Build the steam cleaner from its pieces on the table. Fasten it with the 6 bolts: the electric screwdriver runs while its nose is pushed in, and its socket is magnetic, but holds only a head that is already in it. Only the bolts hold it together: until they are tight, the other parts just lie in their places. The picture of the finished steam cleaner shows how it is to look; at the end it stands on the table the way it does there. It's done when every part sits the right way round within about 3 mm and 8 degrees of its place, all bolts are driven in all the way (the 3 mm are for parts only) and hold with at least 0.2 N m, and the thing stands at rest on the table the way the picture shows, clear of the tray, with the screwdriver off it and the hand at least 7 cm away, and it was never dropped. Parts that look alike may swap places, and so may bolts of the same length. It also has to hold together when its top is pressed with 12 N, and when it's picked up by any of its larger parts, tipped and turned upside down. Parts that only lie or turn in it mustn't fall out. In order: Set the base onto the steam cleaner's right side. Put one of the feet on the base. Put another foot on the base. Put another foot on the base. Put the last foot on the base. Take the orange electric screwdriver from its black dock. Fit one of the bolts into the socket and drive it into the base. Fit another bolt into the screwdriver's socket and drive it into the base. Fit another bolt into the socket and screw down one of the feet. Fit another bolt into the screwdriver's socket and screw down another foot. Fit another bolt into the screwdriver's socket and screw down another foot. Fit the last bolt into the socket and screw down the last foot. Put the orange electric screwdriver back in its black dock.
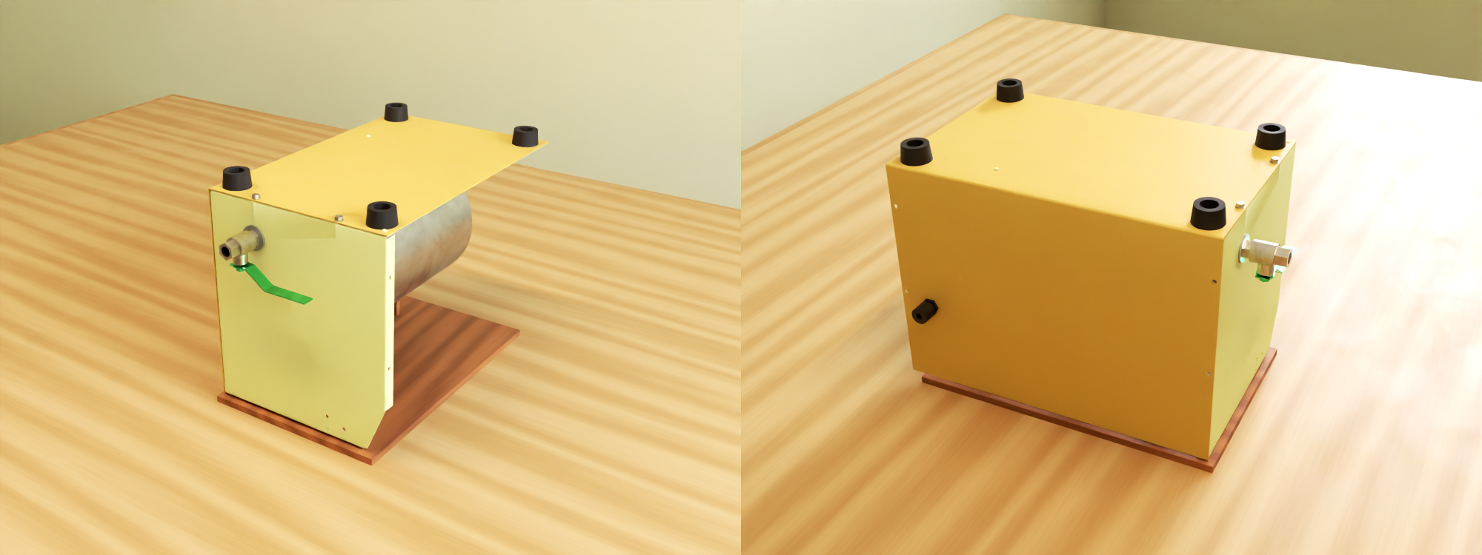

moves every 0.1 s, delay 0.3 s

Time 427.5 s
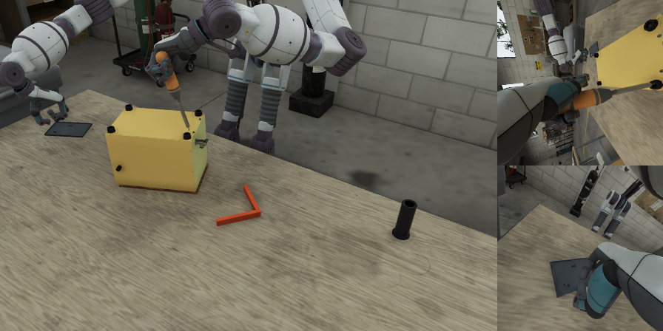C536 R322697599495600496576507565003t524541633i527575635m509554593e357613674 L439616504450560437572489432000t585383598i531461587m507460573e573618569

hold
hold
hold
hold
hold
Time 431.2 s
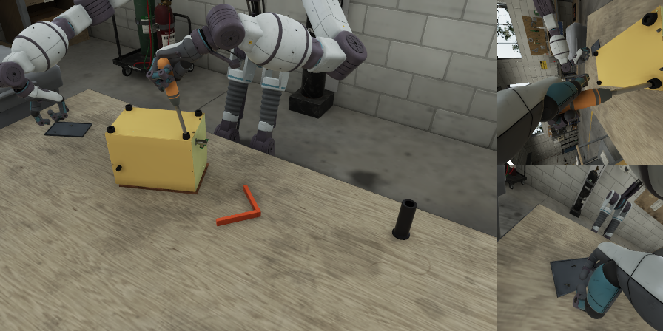C536 R322697599495600496576507565003t524541633i527575635m509554593e357613674 L439619504446556437573494432000t585383598i531461587m507460573e574622572

L510498502500500505500
L511498502499500506500
L510499502499500506500
L506499501
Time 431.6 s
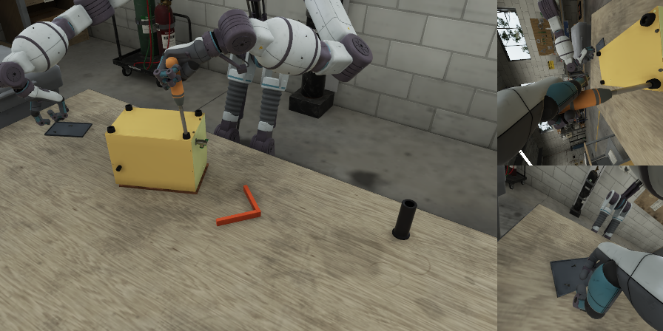C536 R322697599495600496576507565003t524541633i527575635m509554593e357613674 L443618505441550437573499432000t585383598i531461587m507460573e580625575

L502500500
L500500500501500500500
L500501500
hold
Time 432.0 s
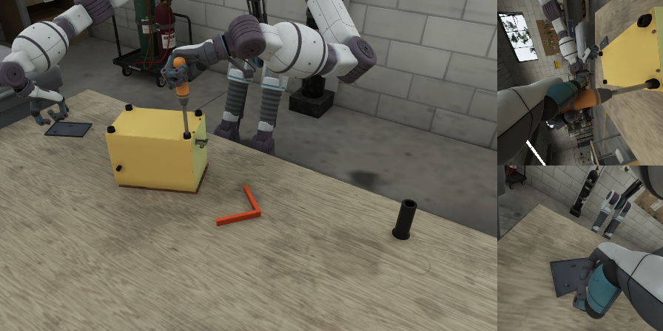C536 R322697599495600496576507565003t524541633i527575635m509554593e357613674 L446617505438545436573504432000t585383598i531461587m507460573e584628579

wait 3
Le481525510
L500501501e481525510
hold
L499501500
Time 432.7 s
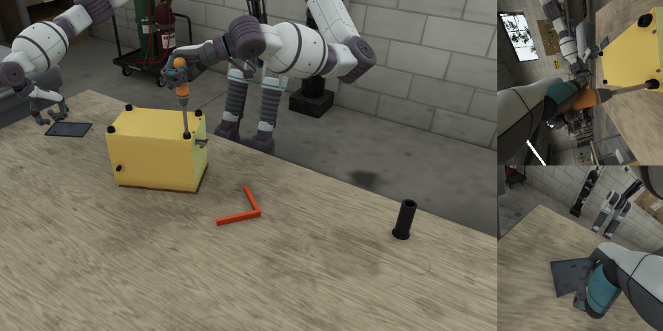C536 R322697599495600496576507565003t524541633i527575635m509554593e357613674 L446618505438546436573504432000t585383598i531461587m507460573e584628579

R499499500
L500501500
hold
hold
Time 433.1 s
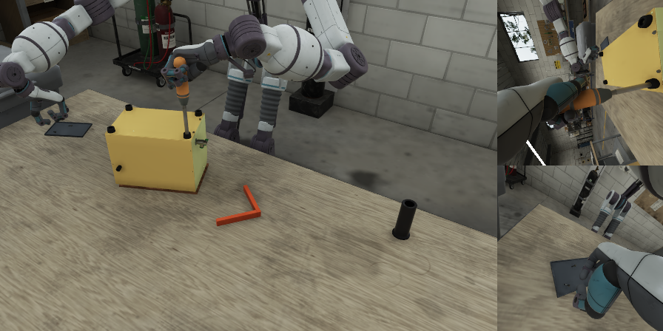C536 R322697599495600495576507565003t524541633i527575635m509554593e357613674 L446618505438546437573504432000t585383598i531461587m507460573e579634581

hold
hold
hold
L499500498
L499500496
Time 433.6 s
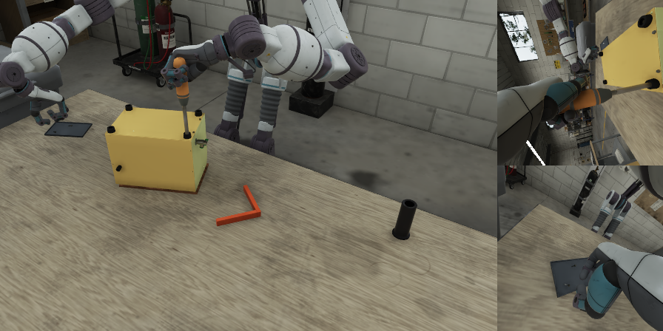C536 R322697599495600496576507565003t524541633i527575635m509554593e357613674 L446618505438546436573504432000t585383598i531461587m507460573e579634581

hold
hold
hold
hold
hold
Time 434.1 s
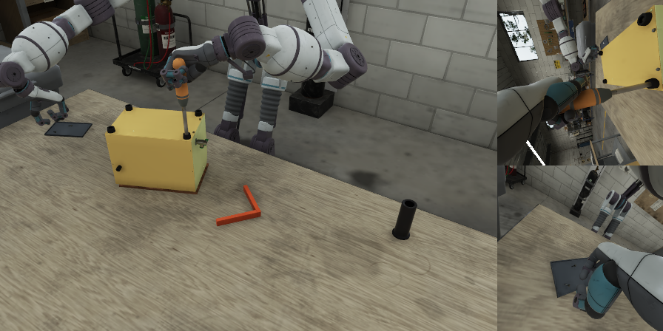C536 R322697599495600496576507565003t524541633i527575635m509554593e357613674 L446618504438546436573504432000t585383598i531461587m507460573e579634581

L500500500
L500501500
L501501500
hold
L501500501
L500500501
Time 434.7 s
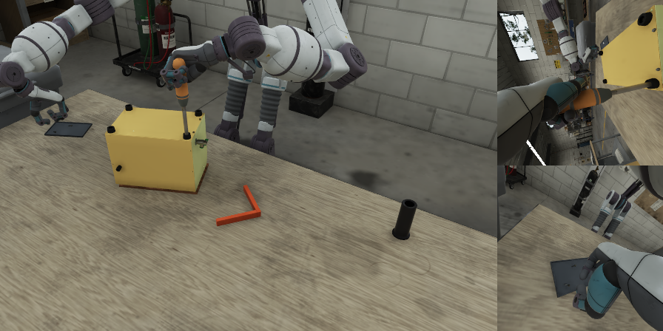C536 R322697599495600496576507565003t524541633i527575635m509554593e357613674 L446618504438546436573505432000t585383598i531461587m507460573e579634581

L499500501
hold
L498500501
L498500500
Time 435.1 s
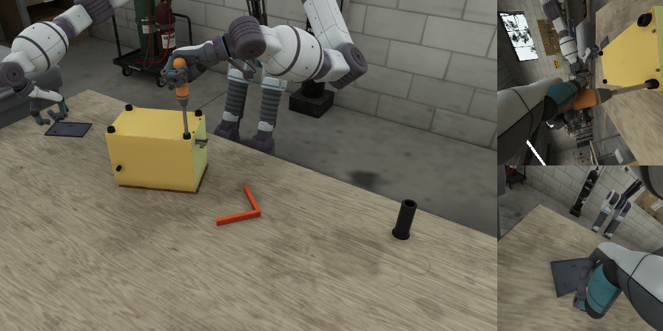C536 R322697599495600496576507565003t524541633i527575635m509554593e357613674 L446618504438546436573505432000t585383598i531461587m507460573e579634581

L499500499
L500499498
L500499498
L501499498
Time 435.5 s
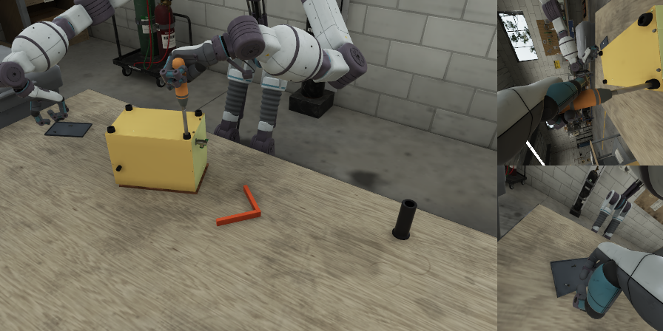C536 R322697599495600496576507565003t524541633i527575635m509554593e357613674 L446618504438546436573504432000t585383598i531461587m507460573e579634581

L502500499
L503500500
L503500502
L501500503
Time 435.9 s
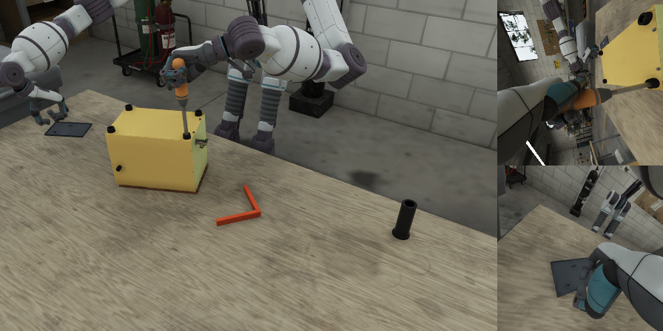C536 R322697599495600496576507565003t524541633i527575635m509554593e357613674 L446618504438546437573504432000t585383598i531461587m507460573e578634581

L500500503
L498500503
L498500502
L498500501
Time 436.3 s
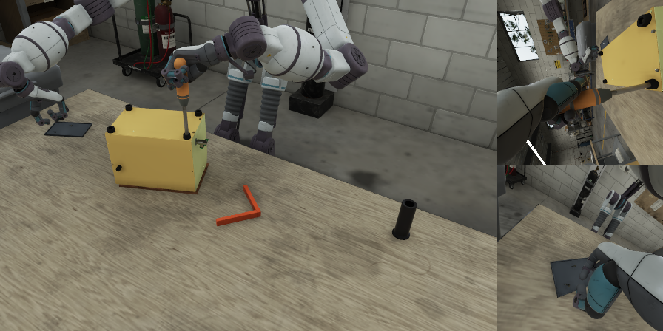C536 R322697599495600496576507565003t524541633i527575635m509554593e357613674 L446618504438546436573505432000t585383598i531461587m507460573e579635581

L499500501500500500500
hold
hold
hold
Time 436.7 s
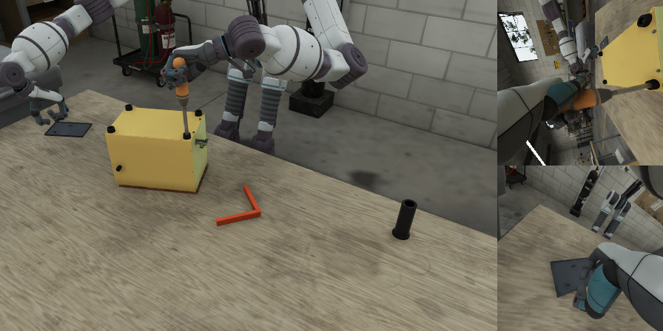C536 R322697599495600496576507565003t524541633i527575635m509554593e357613674 L446618505438546436573504432000t585383598i531461587m507460573e579635581

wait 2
L500500500
Le489512505
hold
L500499500
L500499500
hold
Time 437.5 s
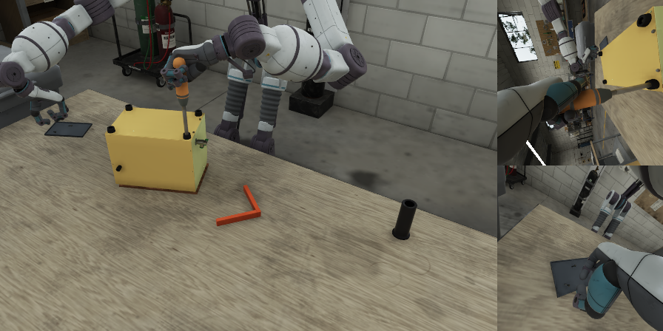C536 R322697599495600496576507565003t524541633i527575635m509554593e357613674 L446618505438545436573504432000t585383598i531461587m507460573e577637582

hold
hold
hold
L500500500
hold
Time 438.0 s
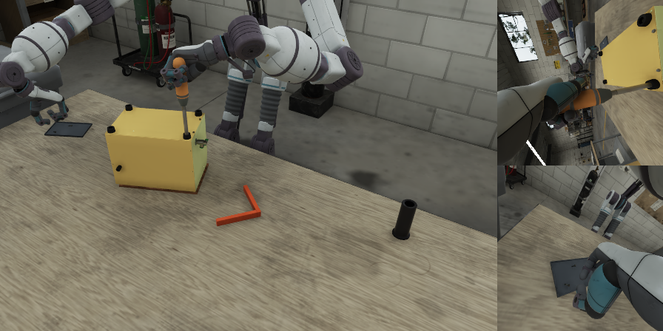C536 R322697599495600496576507565003t524541633i527575635m509554593e357613674 L446618505438545436573504432000t585383598i531461587m507460573e576638582

hold
L500500499
L500500497
L501500496
L501500497
L500500497
L500500498
hold
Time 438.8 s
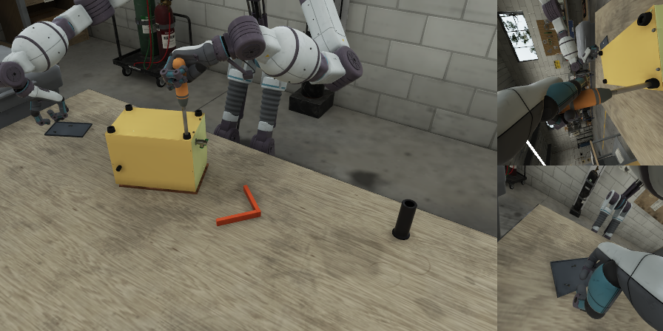C536 R322697600495600496576507565003t524541633i527575635m509554593e357613674 L446618504438546436573504432000t585383598i531461587m507460573e576637582

hold
hold
hold
hold
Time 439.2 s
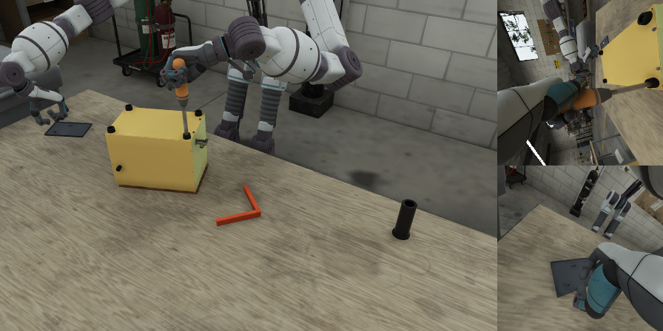C536 R322697599495600496576507565003t524541633i527575635m509554593e357613674 L446618503438546436573505432000t585383598i531461587m507460573e576637582

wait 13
L500501500
L499503501
L499504501
L498504500
L498504500
L499504499
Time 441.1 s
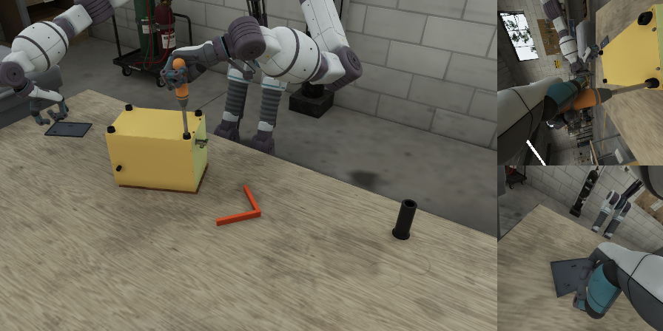C536 R322697599495600495576507565003t524541633i527575635m509554593e357613674 L446618504438546436573505432000t585383598i531461587m507460573e576637582

L499504499
hold
L499504499
L499504498
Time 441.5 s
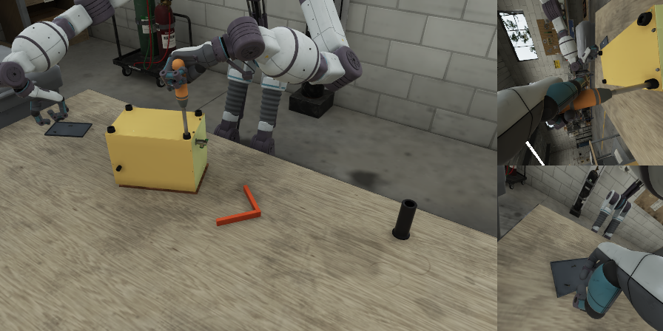C536 R322697600495600496576507565003t524541633i527575635m509554593e357613674 L446619504438547437573504432000t585383598i531461587m507460573e576637582

hold
hold
hold
hold
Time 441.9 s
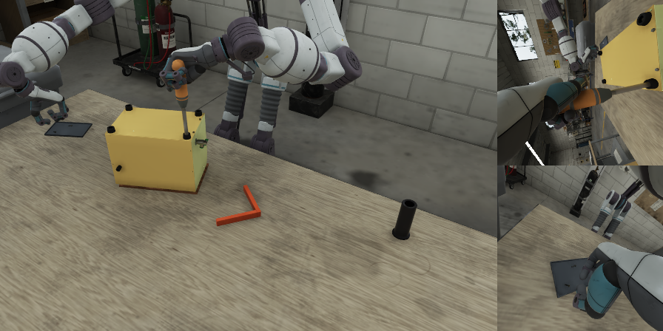C536 R322697600495600496576507565003t524541633i527575635m509554593e357613674 L445619504438547437573504432000t585383598i531461587m507460573e575637582

hold
L499504500
hold
L499505499
